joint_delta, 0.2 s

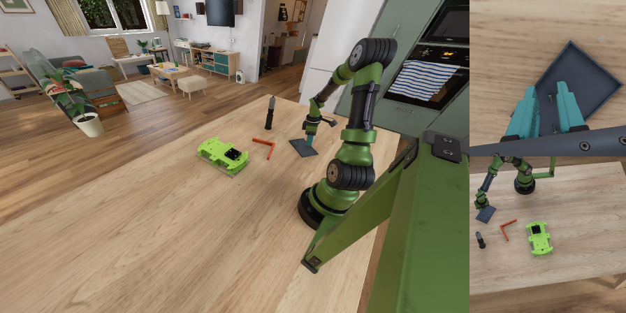R joints 54 28 0 111 -27 48 -70, 202 -339 41, -14 -10 -99, -25 97 -6, 26. Camera 37 439 553, 50 -54 -67, -73 -68 0

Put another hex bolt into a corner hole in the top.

R499510499499501493504486
